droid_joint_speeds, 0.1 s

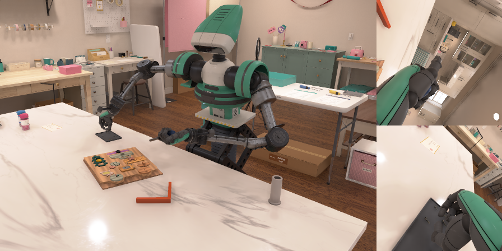R joints 59 84 -75 107 43 -88 122, 405 -523 37, 0 -5 -100, 0 -100 5, 3, tips 17 34 106, 18 60 108, 7 44 74, -9 40 66, -21 39 60. L joints 22 40 -43 117 111 36 76, 554 111 271, 54 -39 74, -83 -14 53, 0, tips 55 -100 78, 22 -43 78, 5 -43 79, -11 -35 73, -28 -45 75. Torso joints 229. Base. Camera 1409 1031 713, -70 -63 -34, -68 74 2

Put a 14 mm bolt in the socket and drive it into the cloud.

[0.00, -0.19, 0.04, -0.19, 0.09, -0.28, 0.28, 0.97, 0.000, 0.000, 0.000, 0.000, 0.000, 0.000, 0.000, 0.000, 0.000, 0.000, 0.000, 0.000, 0.000, 0.000, 0.000, 0.00, 0.00, 0.00, -0.01, 0.00, 0.00, 0.00, 1.00, 0.000, 0.000, 0.000, 0.000, 0.000, 0.000, 0.000, 0.000, 0.000, 0.000, 0.000, 0.000, 0.000, 0.000, 0.000, 0.000, 0.000, 0.000, 0.00]
